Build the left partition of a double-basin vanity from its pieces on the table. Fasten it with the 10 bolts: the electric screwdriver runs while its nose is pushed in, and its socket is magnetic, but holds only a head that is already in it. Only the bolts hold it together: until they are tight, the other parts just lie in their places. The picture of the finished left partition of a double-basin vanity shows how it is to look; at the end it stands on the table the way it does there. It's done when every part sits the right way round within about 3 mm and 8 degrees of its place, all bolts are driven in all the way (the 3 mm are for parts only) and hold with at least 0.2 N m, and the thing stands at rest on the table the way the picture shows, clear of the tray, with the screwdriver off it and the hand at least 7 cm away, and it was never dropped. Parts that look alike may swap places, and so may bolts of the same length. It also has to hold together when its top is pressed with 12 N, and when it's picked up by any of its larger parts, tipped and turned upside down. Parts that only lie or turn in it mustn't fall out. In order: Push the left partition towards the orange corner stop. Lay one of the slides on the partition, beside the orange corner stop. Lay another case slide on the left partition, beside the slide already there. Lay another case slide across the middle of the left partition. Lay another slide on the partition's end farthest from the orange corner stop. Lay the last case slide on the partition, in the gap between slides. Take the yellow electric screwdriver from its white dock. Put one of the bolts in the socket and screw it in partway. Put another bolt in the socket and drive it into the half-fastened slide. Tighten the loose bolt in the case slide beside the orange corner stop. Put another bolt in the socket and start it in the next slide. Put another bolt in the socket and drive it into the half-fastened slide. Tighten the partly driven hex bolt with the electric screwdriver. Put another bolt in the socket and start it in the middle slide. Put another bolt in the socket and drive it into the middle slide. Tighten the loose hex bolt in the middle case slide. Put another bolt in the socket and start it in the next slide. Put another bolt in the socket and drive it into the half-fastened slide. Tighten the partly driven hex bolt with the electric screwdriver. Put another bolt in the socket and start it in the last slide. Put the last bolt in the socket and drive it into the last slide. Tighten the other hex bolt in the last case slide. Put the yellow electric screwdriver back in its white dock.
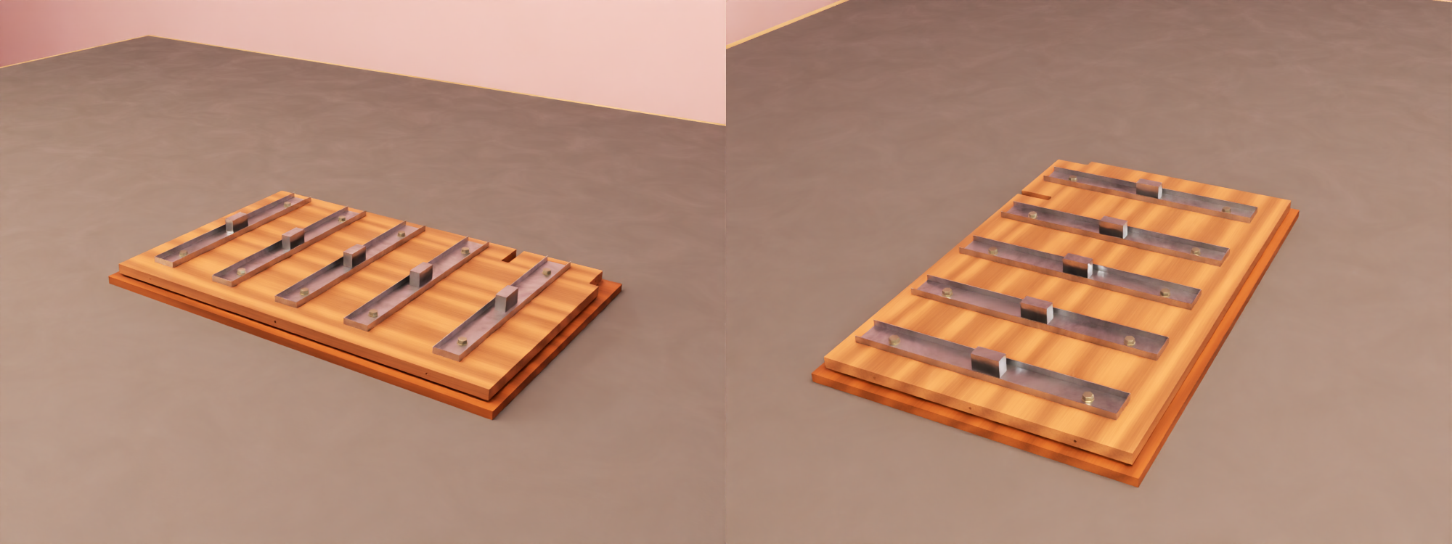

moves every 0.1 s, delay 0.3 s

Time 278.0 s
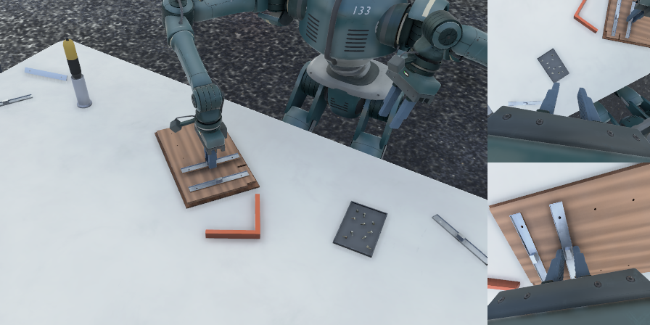C544 R480728489501600500462500592018e457652557 L582665457470595489469501595035e666644468

R500505500
R500505501
R500500500
hold
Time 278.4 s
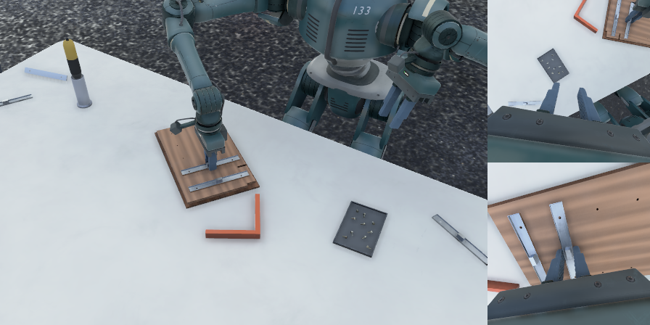C544 R480730489501600500462500592018e457652556 L582665457470595489469501595035e666644468

hold
hold
hold
hold
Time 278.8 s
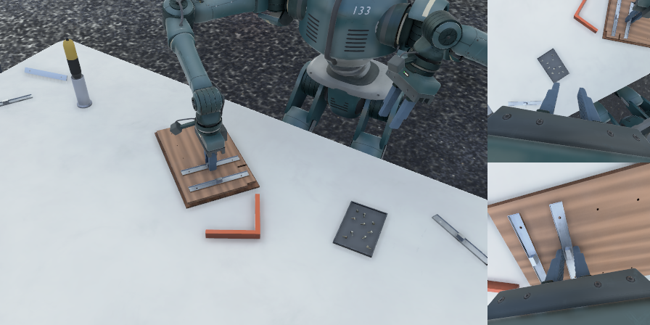C544 R480730488501600500462500592018e457653556 L582665457470595489469501595035e666644468

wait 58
R500500501
hold
R500500502
hold
hold
hold
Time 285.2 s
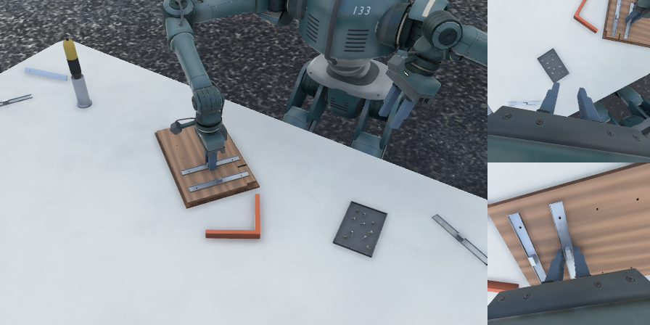C544 R480730489501600500462500592018e457653557 L582665457470595489469501595035e666644468

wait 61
R501500499
hold
hold
hold
hold
hold
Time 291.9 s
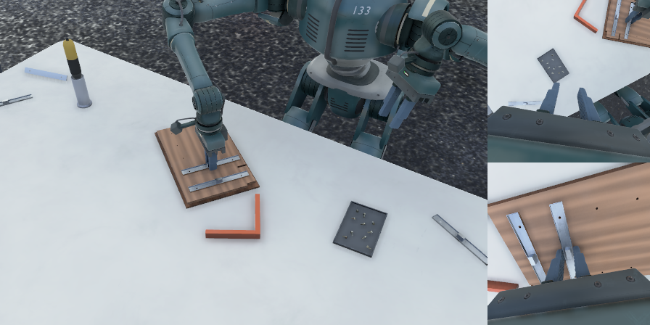C544 R480730489501600500462500592018e457653557 L582665457470595489469501595035e666644468

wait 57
R500500500500500500514
R500500500500500500512
hold
hold
hold
hold
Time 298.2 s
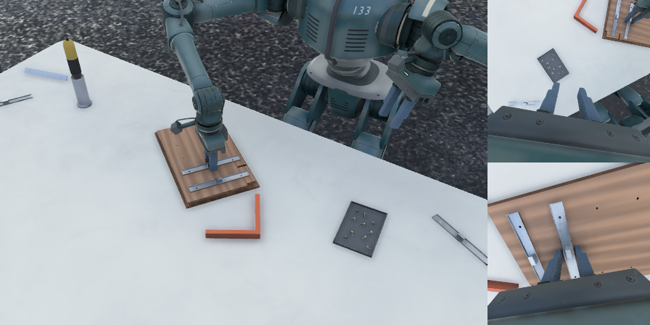C544 R480730489501600500462500592031e457653557 L582665457470595489469501595035e666644468

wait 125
R500499500 L501501499500501500505
R500495500 L503504498499502499500
R500489501500499500500 L507508496499505498500
R500481504499496500500 L514514493498510497500
R500474508498492500500 L520520489497514496500
R500469514497486500500 L526526485497517495500
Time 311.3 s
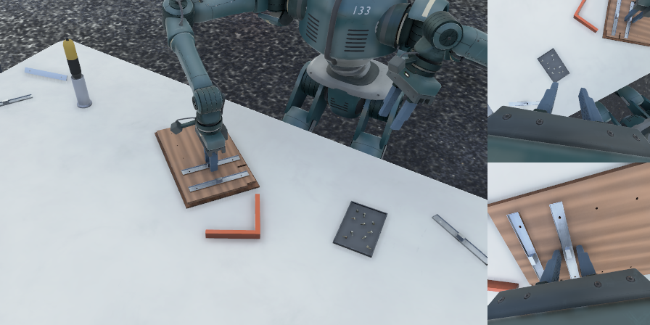C544 R480729489501600500462500592030e457652557 L583666457470595489470502595040e667644468

R499466518496481500500 L529531482496520494500
R498466520495479501500 L530534481496521493503
R498466521495478501500 L531534482497522493500
R498466521495478501500 L530533484497522493496
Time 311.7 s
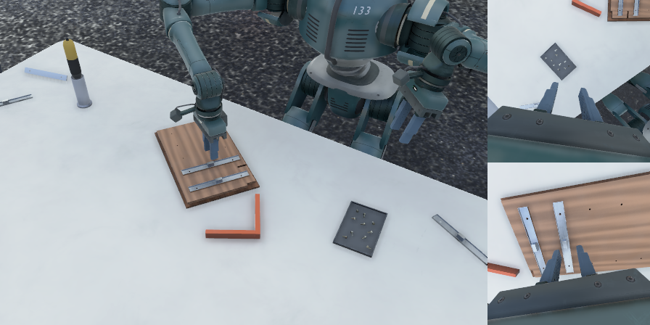C544 R480719492501600497451503587030e454648562 L590674452474596491488506599040e673647472

R498466521495478501500 L530532485497522494500
R498467521495478502500 L530532484498522494500
R498467521496478503500e498490530 L531532483498522494500
R498467520495479503500 L531532482498522494500
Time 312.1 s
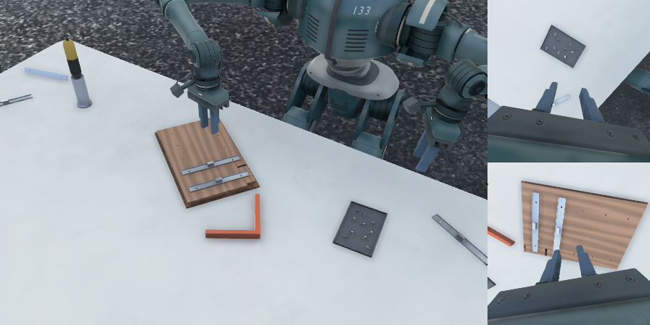C544 R479705501502599490427508568030e450643575 L603688445481598493520510597040e679650479

R498466521495479503500 L531531482499522494500
R498466521495478503500 L530531482500522494503
R498467521495478504500 L530531482500522494500
R498467521495479505500 L530533483500523495495
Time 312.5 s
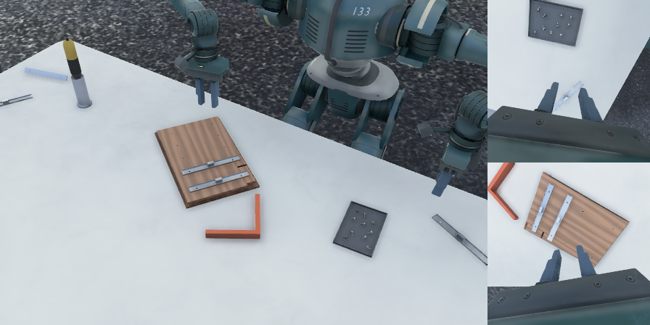C544 R478691509502598483409509541030e449639588 L616701438488599496550510586040e683652483

R498468521495480505500 L528533486500521495500
R498472518496482504500 L520532490500516496500
R498478513497486503500e503497516 L511528494500510498500
R498485508498491502500 L504521498500505499500
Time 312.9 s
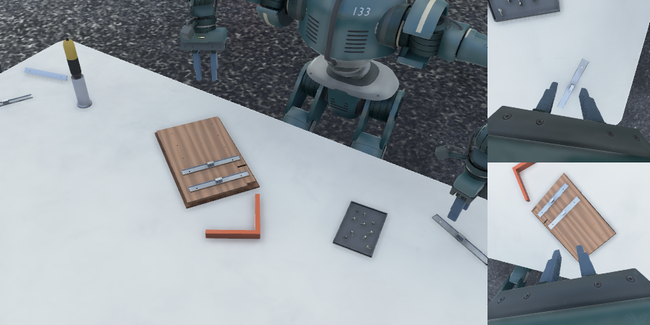C544 R477676518503597475401506510030e450638600 L628715430496600499575504566042e684653484

R499491505499495501500 L502512500
L500505500
R500499501
R500500500500500500500
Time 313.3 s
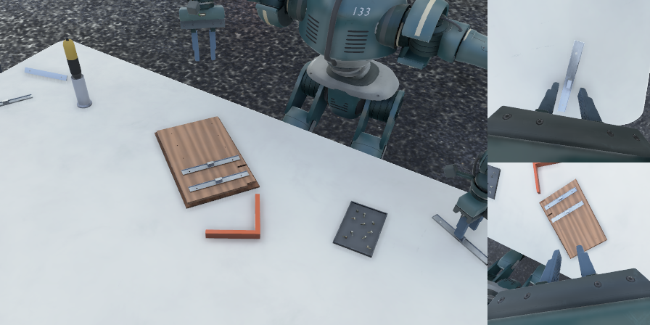C544 R476667524504596471401501489030e451638607 L634726428499600500585501552038e683655483

hold
hold
hold
hold
hold
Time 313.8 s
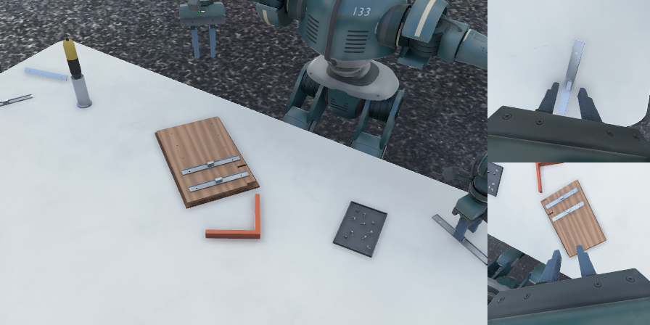C544 R476666525505596471401501487030e451638608 L634728428499600499585501552038e683655482

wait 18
L500503501
L499505501e499497498
L499506501
L499505499
L500506500
L500505500
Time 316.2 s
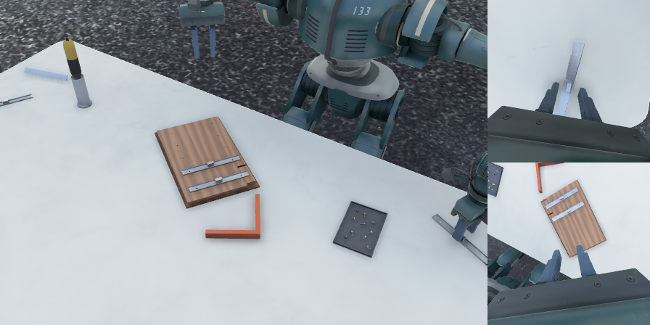C544 R476666524505596471401501487030e451637608 L634729428499600500585501552038e683655482

L500505500
L499505500
L499505500
L500504500
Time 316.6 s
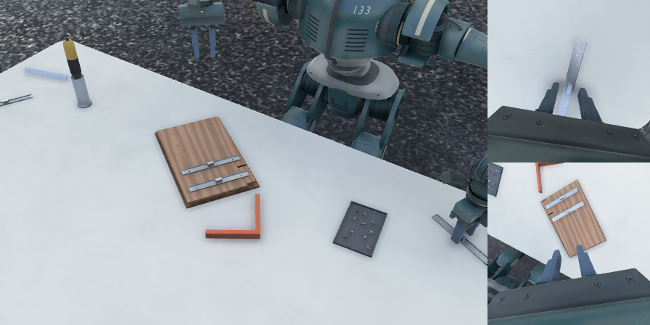C544 R476666525505596471401501487030e451637608 L634731428499600500585501552038e682654482

L501504500
L500504500
L500500500
hold
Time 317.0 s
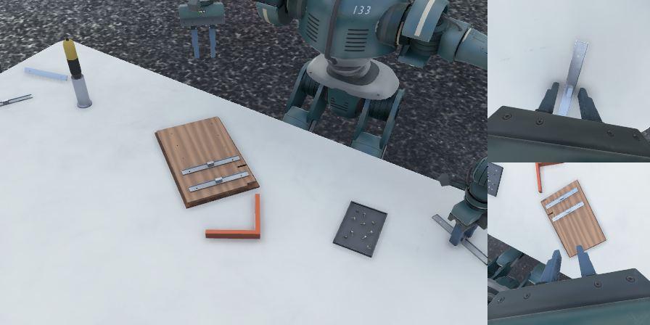C544 R476666525505596471401501487030e451637608 L634733428499600499585501552038e682655481

hold
hold
hold
hold
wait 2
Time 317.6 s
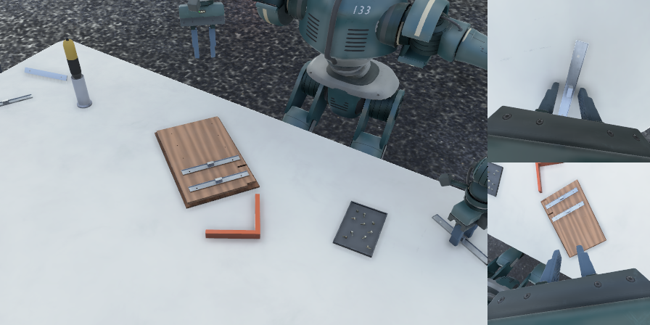C544 R476666525505596471401501487030e451637608 L634733428499600500585501552038e682655481

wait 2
L500500500500500500496
hold
L500500500500500500496
hold
L500500500500500500496
hold
L500500500500500500496
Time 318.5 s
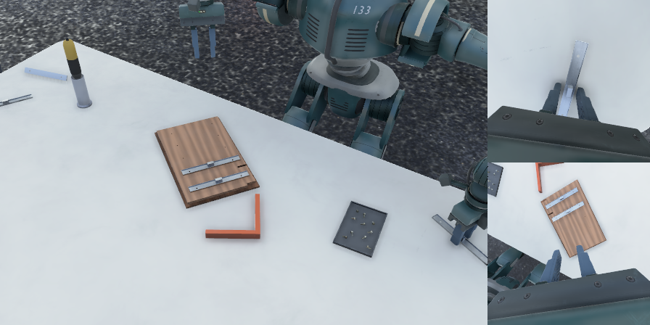C544 R476666525505596471401501487030e451637608 L634733428499600500585501552030e682655481

hold
L500500500500500500496
hold
L500500500500500500496
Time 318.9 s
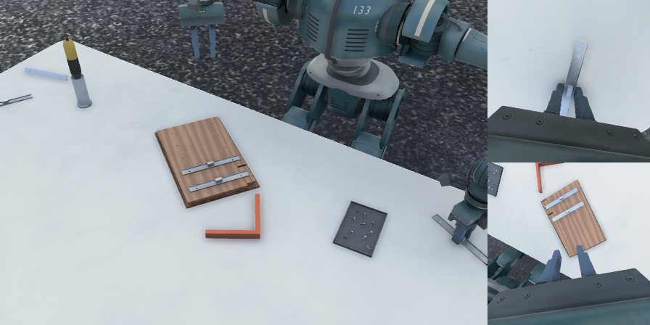C544 R476666525505596471401501487030e451637608 L634733428499600500585501552022e682655481

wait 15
L500496500
L500490500
L496480500500499500500
L490472500500496500500
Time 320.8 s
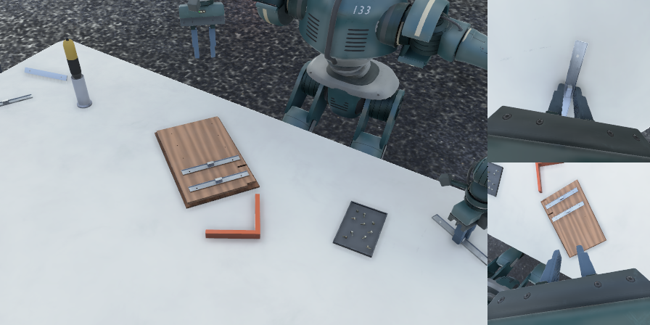C544 R476666525505596471401501487030e451637608 L634733428500600500585501552018e682655481

L475473503500491500500
L461480506500485500500
L452486507500482500500
L450490506500481500500
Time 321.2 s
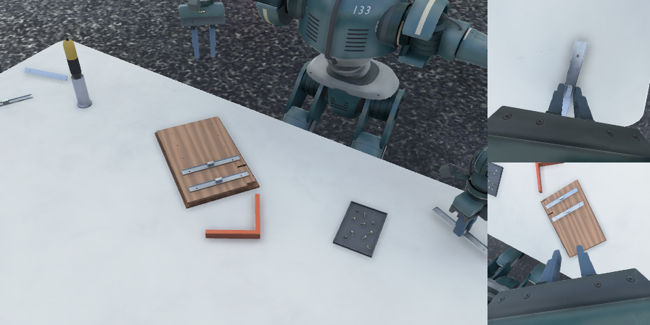C544 R476666525505596471401501487030e451637608 L631724428499600499583501555018e682654482

L450493505500480500500
L450494505500480500500
L450494505500480500500e467503477
L450494506500480500500
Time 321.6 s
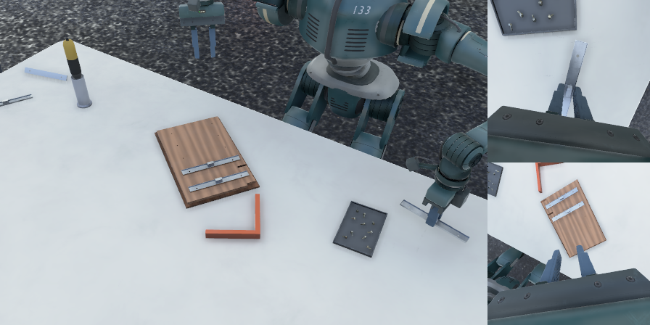C544 R476666525505596471401501487030e451637608 L611719430500600499566501575018e675656474

L451494506500480501500
L451494506500480501500
L451493505500480500500
L451494505500480500500
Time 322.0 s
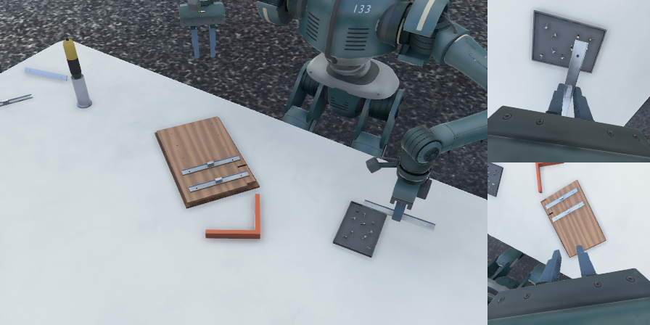C544 R476666525505596471401501487030e451636608 L590716433500600499542501591018e661658464

L451494505499480500500
L452494505499481500500
L456494505500483500500e459496493
L463494504500485501500
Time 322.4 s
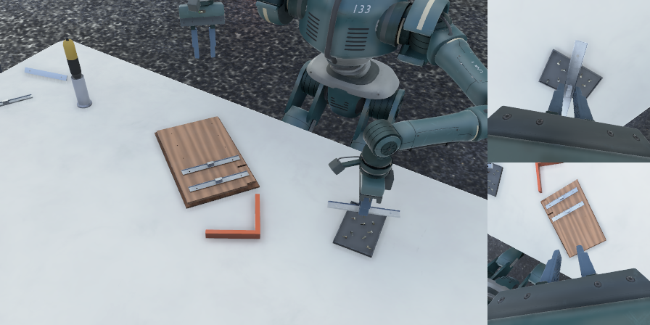C544 R476666525505596471401501487030e451637608 L570714435500600499514501599018e644660457

L473495502500489501500
L483497501500494501500
L491498501500497500500
L497499500
